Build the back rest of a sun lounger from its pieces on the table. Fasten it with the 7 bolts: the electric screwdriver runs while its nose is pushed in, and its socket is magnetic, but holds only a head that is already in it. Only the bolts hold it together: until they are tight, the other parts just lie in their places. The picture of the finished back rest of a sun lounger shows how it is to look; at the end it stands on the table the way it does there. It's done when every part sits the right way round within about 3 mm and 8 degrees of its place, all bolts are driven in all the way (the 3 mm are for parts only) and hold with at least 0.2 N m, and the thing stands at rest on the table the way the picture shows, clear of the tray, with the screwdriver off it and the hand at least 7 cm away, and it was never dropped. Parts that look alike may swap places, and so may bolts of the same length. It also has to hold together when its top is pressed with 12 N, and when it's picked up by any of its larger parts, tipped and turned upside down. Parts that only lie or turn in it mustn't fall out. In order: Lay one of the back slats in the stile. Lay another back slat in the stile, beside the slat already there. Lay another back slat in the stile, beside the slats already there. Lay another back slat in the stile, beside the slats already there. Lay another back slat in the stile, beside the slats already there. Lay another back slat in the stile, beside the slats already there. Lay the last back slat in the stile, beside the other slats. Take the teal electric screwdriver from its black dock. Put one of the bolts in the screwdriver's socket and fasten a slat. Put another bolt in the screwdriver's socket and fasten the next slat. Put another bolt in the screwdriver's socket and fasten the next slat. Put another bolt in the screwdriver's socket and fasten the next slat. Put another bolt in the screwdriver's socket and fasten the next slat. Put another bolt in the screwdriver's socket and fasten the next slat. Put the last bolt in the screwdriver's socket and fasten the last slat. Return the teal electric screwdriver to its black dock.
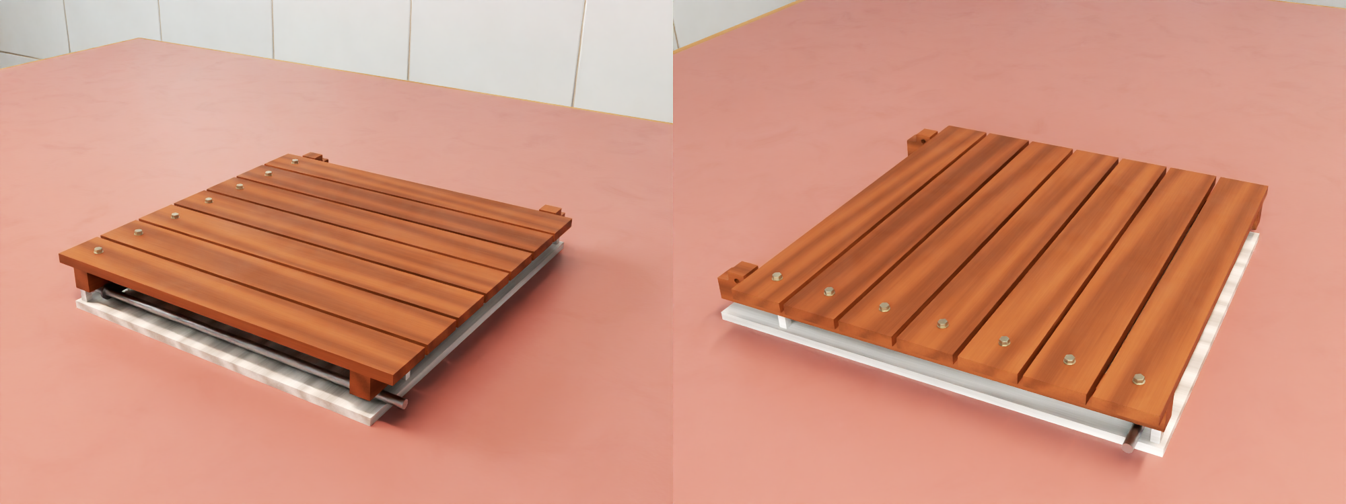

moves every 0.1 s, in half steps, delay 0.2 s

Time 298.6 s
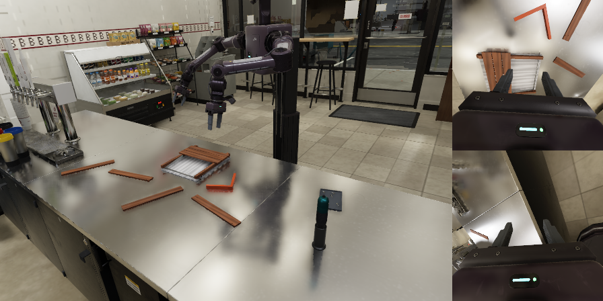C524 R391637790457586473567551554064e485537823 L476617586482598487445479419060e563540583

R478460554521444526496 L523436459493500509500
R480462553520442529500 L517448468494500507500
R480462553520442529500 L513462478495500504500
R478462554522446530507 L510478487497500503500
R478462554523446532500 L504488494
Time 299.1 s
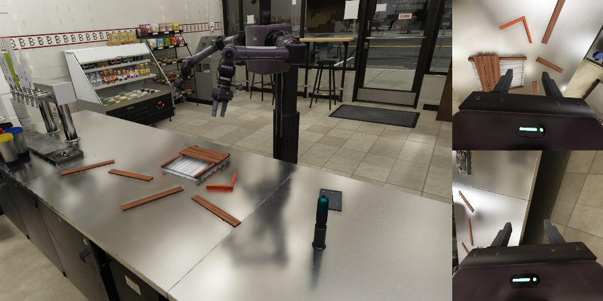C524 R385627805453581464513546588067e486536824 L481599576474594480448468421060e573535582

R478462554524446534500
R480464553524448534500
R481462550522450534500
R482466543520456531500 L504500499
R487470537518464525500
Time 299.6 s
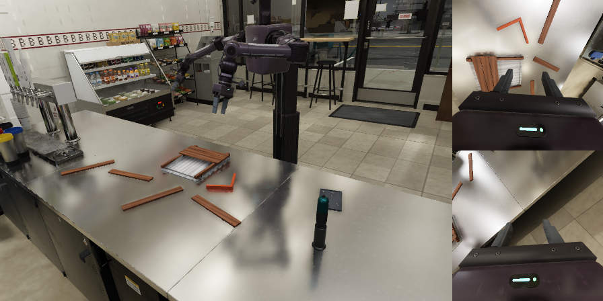C524 R378617820449575457456521587064e482537821 L482597575473594479448467421060e574534582

R490478525514474518500e477504479
R495486515507484512500
R500490506503492507500
hold
R504498499
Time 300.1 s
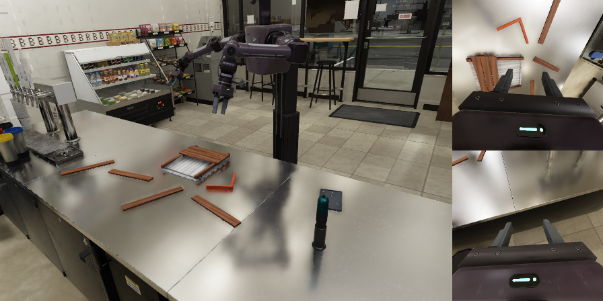C524 R375612829448571452432500573064e477538817 L482597574473594479448467421060e574535582

hold
hold
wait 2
B500500501
B500500507
B500501517
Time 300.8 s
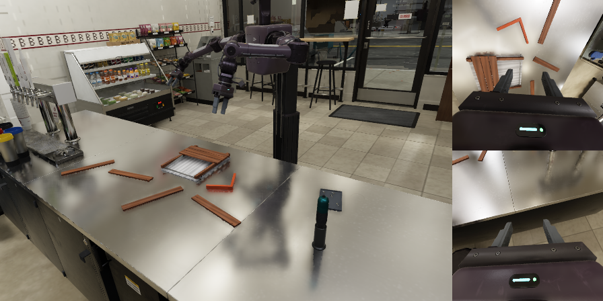C524 R375612829448571452432500573064e477538816 L482597574473594479448467421060e574535582

B500502528
B499502539
B499502549
B499503557
B500503564
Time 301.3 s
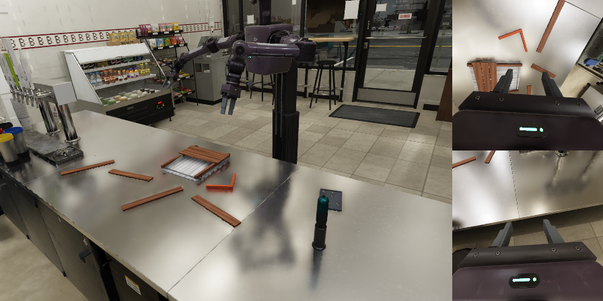C524 R365612808453571447425500566064e466538804 L497597566475594476457467416060e591535584

B499503570
B499504574
B499504576
B499504576
B499504575
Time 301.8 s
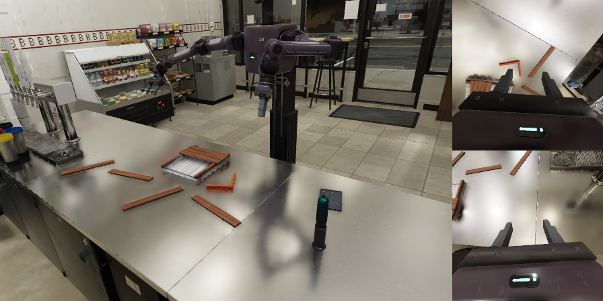C524 R349612751469571436410500544064e447538773 L540597552482594470480467408060e627535594

B499503572
B499503567
B500503560
B500503553
B499502545
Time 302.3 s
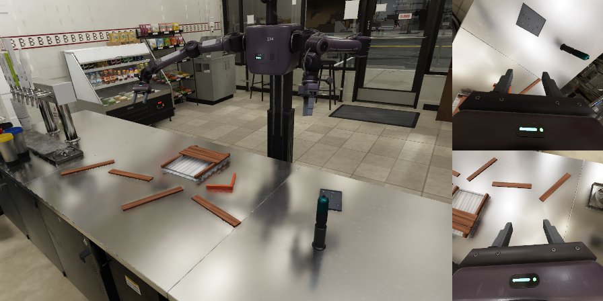C524 R349612689487571430402500518064e438538738 L587597550491594467506467406060e659535614

B499501535
B500501523
B500501512
B500500506
L501500502 B500500510
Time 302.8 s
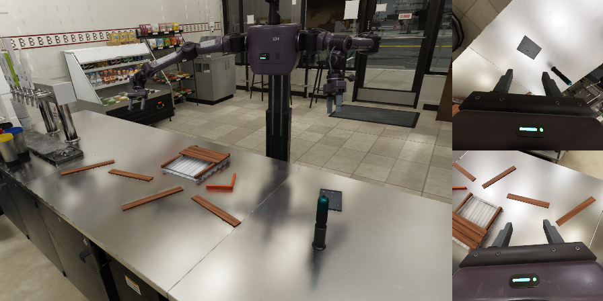C524 R356611658497571429400500504064e436538722 L611597554495594466519467408060e671535625

B501501521
B501501533
B502502543
B502502552
B502503560
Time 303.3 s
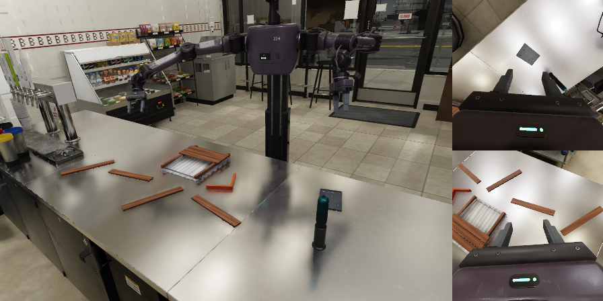C524 R360612641503570429400500496064e436538708 L623597557498594466526467409060e679535634

B502503567
B502503572
B502502574
B502503576
B503503576
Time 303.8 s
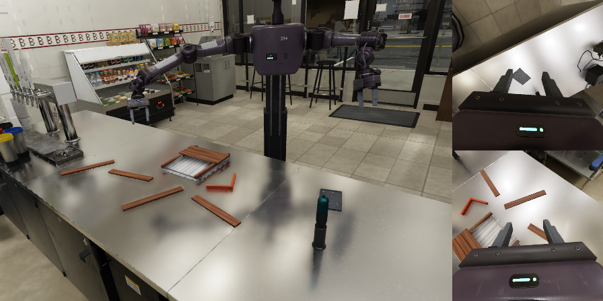C524 R386612589520571432404500471064e443538672 L662597574507594466548467419060e697535664

B503503575
B502503571
B502503565
B502502557
B501502550
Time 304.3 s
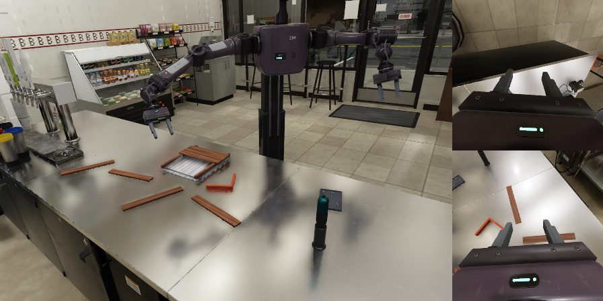C524 R430612541539571441416500445064e461538637 L698598603516594470569467436060e706535699

B501502541
B501501530
B501500519
hold
hold
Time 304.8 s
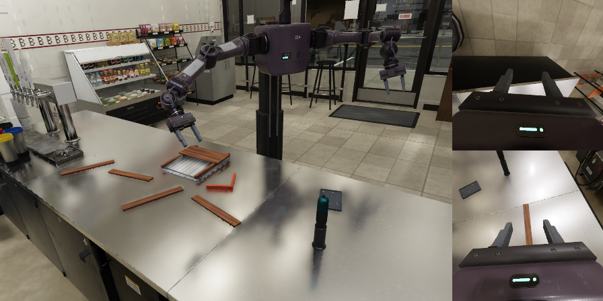C524 R460611520547571448426500433064e473538621 L715597625521594472579467448060e707535718

hold
hold
hold
hold
hold
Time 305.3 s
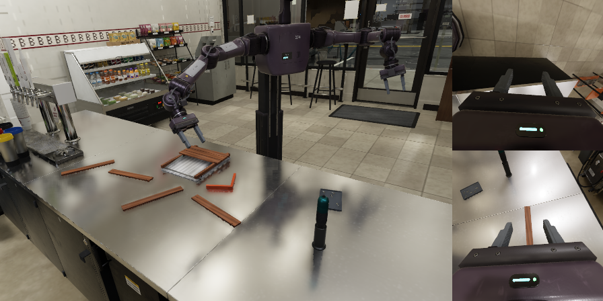C524 R460612519548571448426500432064e473538621 L715597625521594473579467448060e707535718

hold
hold
hold
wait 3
R501498504 L501502504
R501504504 L501506504
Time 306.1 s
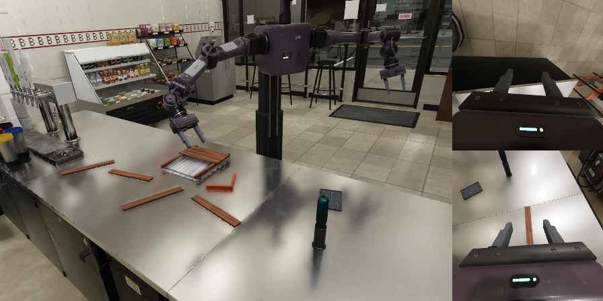C524 R461612519548571448426500432064e473538621 L715597625521594473579467448060e707535718

R501512504e505518496 L501514504e500518494
R501522504 L501524502e500530494
R501532504e503538497 L501534502e500538494
R503538503e503546497 L501542502e500544496
R501546504e501556497 L501548504e500552496
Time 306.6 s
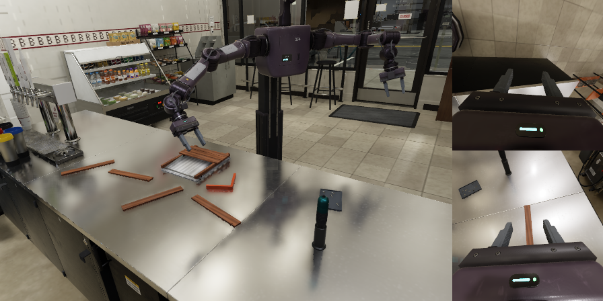C524 R461619519548571448426500432064e473543621 L715604625521594473579467448060e707540718

R500552504e501560497 L501554504e500558496
R501558504e501568497 L501560504e500564496
R501562504e501574497 L501566502e502568493
R501566504e497580499 L499570503e502572495
R503568501e496586500 L501570504e502574495
